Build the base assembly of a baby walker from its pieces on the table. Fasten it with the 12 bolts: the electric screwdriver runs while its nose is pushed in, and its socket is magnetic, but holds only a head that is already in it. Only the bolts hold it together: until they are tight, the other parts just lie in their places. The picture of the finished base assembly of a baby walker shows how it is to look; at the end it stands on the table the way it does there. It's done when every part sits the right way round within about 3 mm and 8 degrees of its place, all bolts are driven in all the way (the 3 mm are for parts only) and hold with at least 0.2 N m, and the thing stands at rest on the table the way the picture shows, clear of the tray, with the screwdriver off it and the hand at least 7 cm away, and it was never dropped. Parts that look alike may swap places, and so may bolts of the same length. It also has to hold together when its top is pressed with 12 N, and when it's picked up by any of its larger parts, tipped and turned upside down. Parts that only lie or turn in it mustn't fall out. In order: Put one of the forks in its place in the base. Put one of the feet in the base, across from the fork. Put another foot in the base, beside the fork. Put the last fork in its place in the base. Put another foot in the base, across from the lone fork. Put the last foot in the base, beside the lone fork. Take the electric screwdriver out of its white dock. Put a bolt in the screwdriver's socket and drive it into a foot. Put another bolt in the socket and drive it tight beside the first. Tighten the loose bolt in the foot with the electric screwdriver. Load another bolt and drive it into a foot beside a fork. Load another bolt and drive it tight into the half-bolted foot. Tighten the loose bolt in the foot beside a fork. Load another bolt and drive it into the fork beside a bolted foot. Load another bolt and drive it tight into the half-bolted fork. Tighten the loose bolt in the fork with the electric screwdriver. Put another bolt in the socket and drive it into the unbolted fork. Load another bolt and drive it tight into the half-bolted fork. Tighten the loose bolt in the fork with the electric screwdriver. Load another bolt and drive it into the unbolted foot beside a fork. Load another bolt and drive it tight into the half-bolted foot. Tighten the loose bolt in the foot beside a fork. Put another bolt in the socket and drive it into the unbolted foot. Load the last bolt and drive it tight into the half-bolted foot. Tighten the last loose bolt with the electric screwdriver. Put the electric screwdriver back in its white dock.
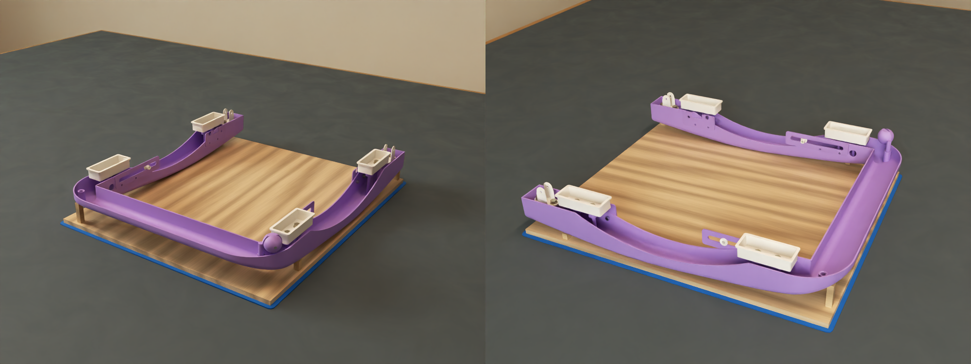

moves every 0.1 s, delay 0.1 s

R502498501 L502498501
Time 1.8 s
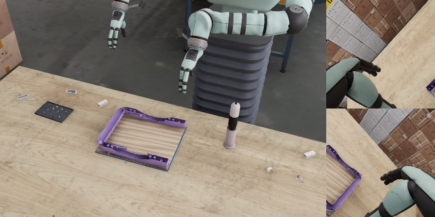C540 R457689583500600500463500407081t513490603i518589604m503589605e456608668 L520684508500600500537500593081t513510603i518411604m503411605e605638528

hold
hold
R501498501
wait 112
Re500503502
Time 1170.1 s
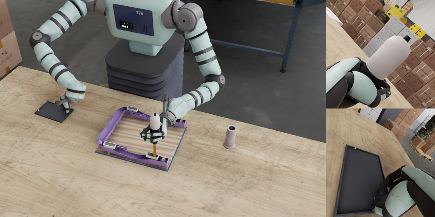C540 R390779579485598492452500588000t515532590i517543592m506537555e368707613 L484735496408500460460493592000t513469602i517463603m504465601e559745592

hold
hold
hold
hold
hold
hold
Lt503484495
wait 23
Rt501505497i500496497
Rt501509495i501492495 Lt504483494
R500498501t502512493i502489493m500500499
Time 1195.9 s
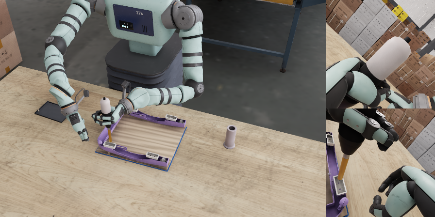C540 R429753510525596512528505404003t515528590i515551592m505536562e388704598 L439729512401500486486493599000t513469602i517463603m504465601e535747584

R500497494500505500500 L500502501
hold
R500498501 L500498502
R500498502500500500500
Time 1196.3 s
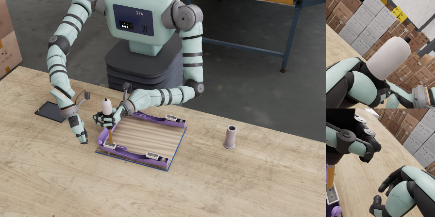C540 R429753507526596512521506402003t515528590i515551592m505536562e393702596 L439730513401500486486493599000t513469602i517463603m504465601e535748586

hold
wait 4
Lt504483494
hold
hold
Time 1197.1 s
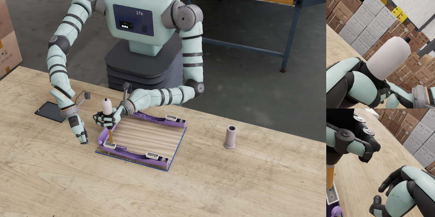C540 R429753507526596512521506403003t515528590i515551592m505536562e393702595 L439730513401500486486493599000t513469602i517463603m504465601e535748586

hold
hold
hold
hold
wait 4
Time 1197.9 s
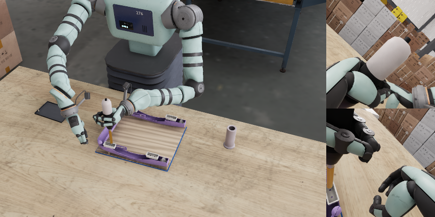C540 R429753507526596512521506403003t515528590i515551592m505536562e393702595 L439730513401500486486493599000t513469602i517463603m504465601e535748586

hold
hold
hold
hold
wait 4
